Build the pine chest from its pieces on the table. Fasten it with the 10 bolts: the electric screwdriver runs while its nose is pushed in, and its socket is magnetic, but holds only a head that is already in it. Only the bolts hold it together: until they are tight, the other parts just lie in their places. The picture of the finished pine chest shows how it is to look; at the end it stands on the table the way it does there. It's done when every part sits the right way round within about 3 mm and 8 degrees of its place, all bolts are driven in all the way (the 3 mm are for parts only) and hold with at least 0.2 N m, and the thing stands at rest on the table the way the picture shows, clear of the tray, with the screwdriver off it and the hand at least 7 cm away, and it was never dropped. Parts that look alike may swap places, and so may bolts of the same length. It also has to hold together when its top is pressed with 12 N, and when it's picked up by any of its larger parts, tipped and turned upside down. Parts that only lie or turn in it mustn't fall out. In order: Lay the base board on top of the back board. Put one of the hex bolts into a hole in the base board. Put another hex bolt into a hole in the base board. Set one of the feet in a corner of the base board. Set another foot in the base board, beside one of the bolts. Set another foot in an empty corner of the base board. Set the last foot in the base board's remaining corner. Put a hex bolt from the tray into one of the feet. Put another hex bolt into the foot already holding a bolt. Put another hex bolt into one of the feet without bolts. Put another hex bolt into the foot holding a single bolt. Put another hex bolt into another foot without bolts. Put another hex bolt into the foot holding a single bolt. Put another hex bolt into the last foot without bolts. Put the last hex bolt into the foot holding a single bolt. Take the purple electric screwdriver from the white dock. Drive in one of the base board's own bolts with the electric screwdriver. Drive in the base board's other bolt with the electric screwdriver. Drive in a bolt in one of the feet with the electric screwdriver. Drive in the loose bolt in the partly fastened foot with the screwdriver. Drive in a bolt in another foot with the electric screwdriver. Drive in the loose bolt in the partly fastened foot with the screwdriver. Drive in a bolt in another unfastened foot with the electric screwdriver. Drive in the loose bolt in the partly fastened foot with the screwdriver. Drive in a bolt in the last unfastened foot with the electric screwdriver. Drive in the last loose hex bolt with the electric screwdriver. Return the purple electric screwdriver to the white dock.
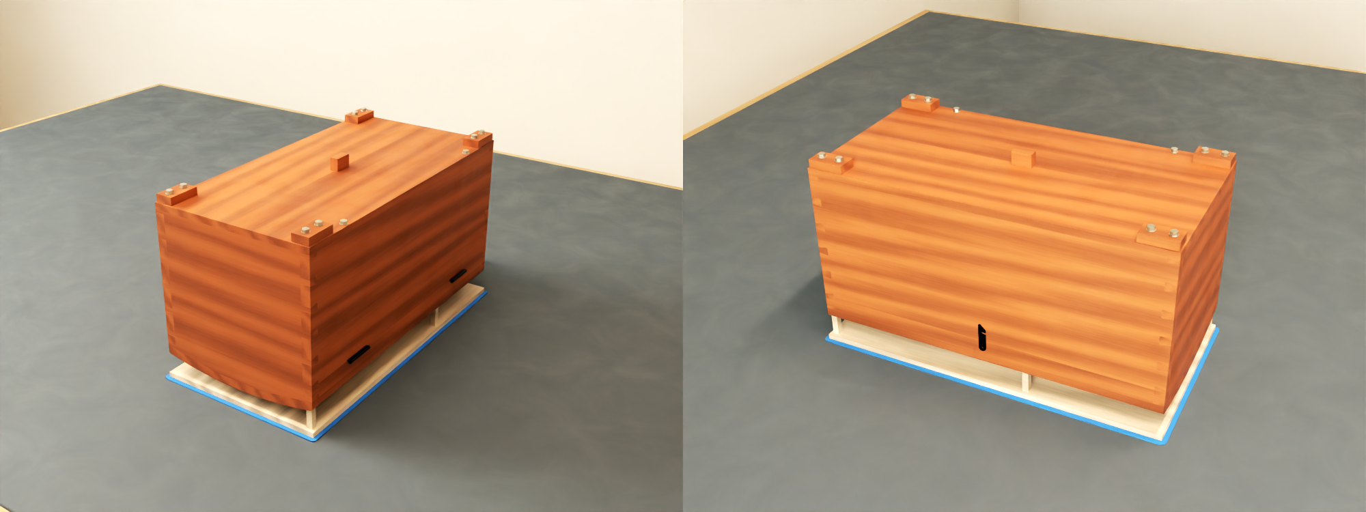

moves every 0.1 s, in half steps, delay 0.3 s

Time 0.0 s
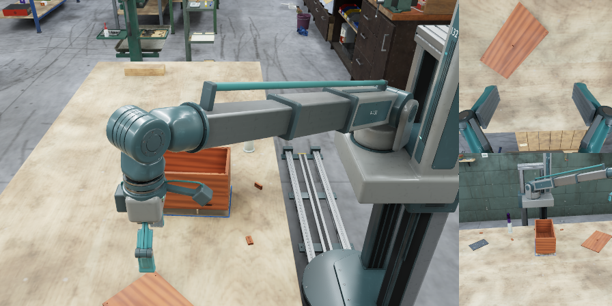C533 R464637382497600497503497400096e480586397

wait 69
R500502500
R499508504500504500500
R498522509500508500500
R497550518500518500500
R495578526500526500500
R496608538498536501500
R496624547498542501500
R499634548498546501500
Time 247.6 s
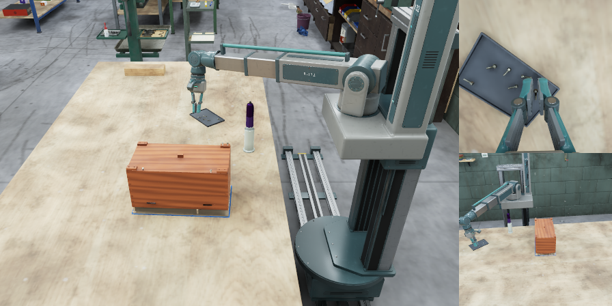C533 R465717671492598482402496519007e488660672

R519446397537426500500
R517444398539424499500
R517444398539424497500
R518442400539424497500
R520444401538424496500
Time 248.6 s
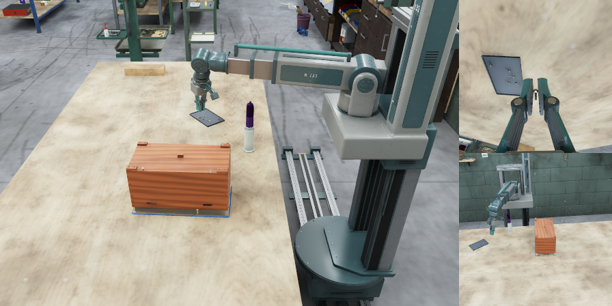C533 R472696635490596526429511431007e498642618

R521448397541428491500
R523446396543428490500
R521446398545428490500
R521446398545430490500
R518448400547430489500
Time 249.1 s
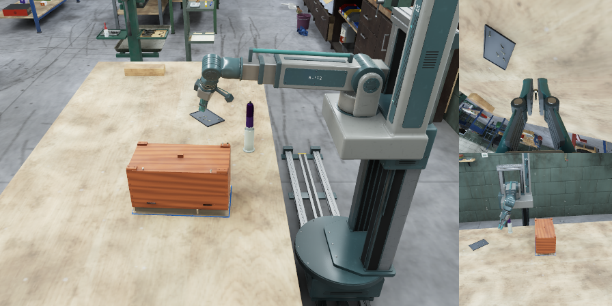C533 R475686615478587544470537412007e509637592

R516454400549432488500
R515462398550434486500
R517472398551436483500
R519480397553438481500
R519488397555440480500
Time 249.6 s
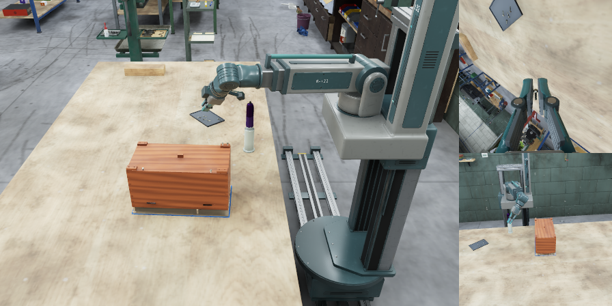C533 R478675596461573555513564424007e522636570

R518492395557440480500
R518496393559442479500
R518496395561444481500
R518494395561446481500
R518494395564448482500
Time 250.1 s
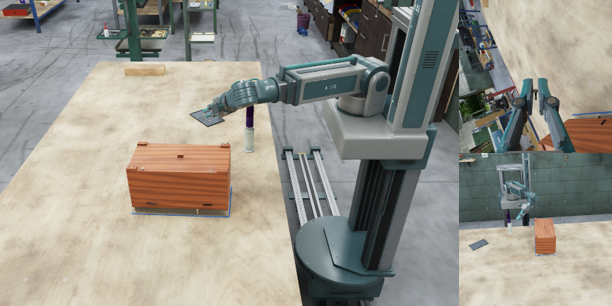C533 R481672576445558560546581464007e533640552

R518492395566448484500
R520494393567450485500
R521496390569452487500
R523498388569454487500
R522500386571456488500
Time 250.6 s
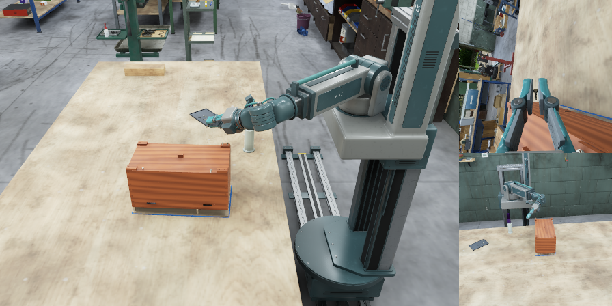C533 R484670555430540559560578518007e543647537

R522500386573458492500
R521500384575460493500
R521498384576462495500
R521496382576466497500
R524496385575468502500
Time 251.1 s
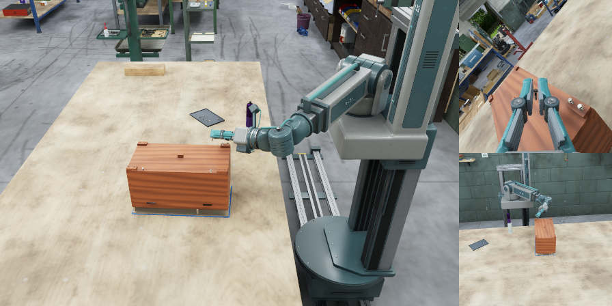C533 R488670533416520550552552567007e553656524

R525498389574472504500
R522508407564478505500
R517516427549484505500
R509526452532488503500
R505528472
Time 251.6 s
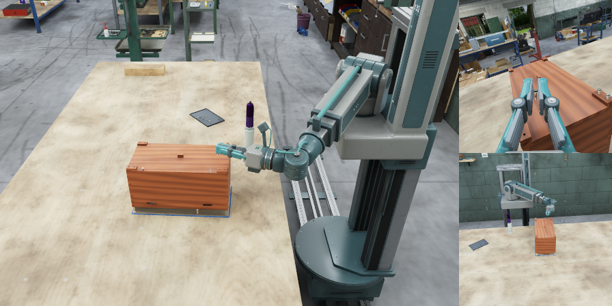C533 R493669511407498535535510593007e560666512

R503526487508496500500
R501520496
hold
hold
hold
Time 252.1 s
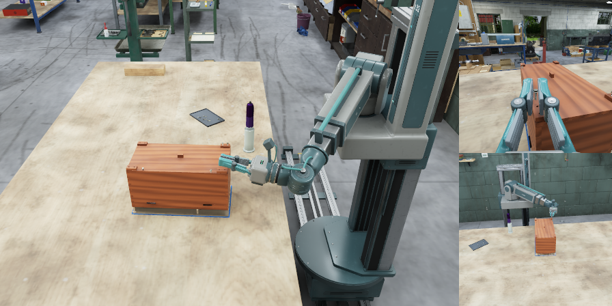C533 R494674502405491529529493595007e563673507

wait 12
R497500505499500502500
R494502508497500503500
hold
hold
hold
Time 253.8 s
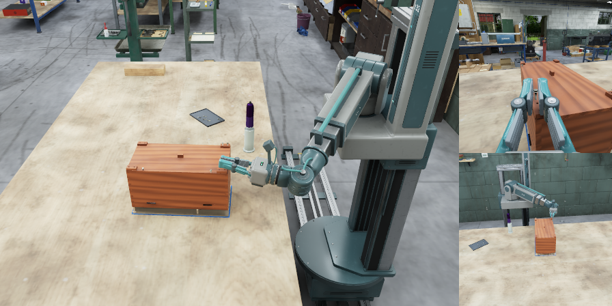C533 R494675502405491528529493595007e563675508

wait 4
R500502500
R500508500
R500514500
R500518500
R498518501
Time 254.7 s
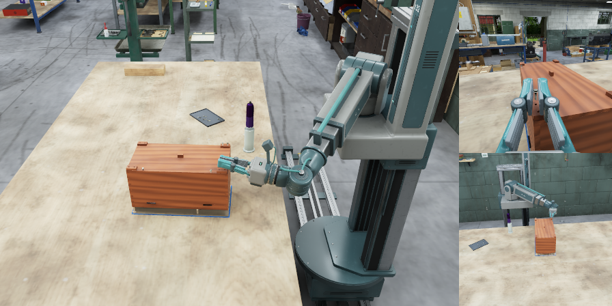C533 R494675503405490529529495596007e562675508

hold
hold
hold
hold
hold
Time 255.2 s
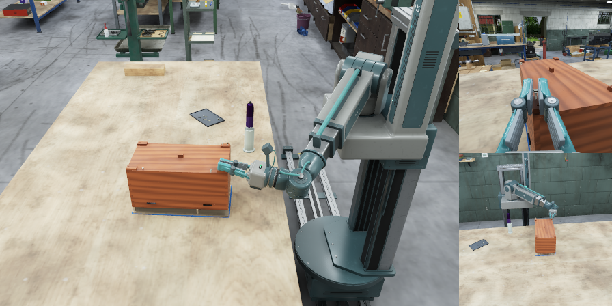C533 R493678503405490529529495596007e562678508

hold
hold
hold
R502500499
R503500497504500499500
R505500496506500498500
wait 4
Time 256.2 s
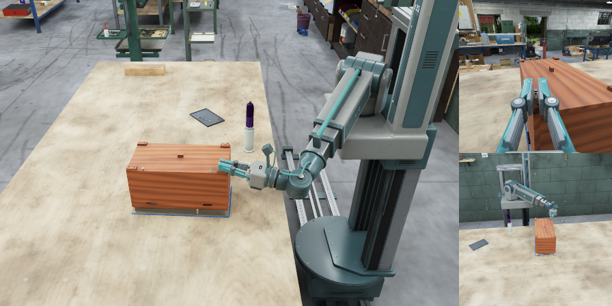C533 R494678503405490528529493595007e562678508

hold
hold
hold
R498500501498500501500
R499500502
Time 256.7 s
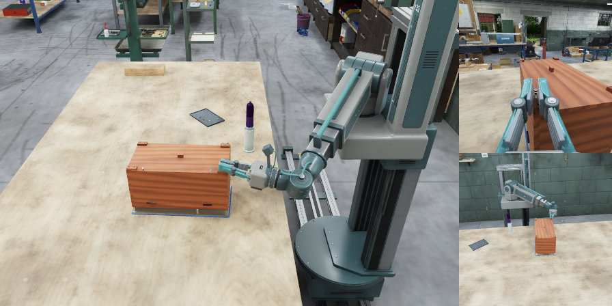C533 R494678503405490528529492595007e562678508

hold
hold
hold
hold
hold
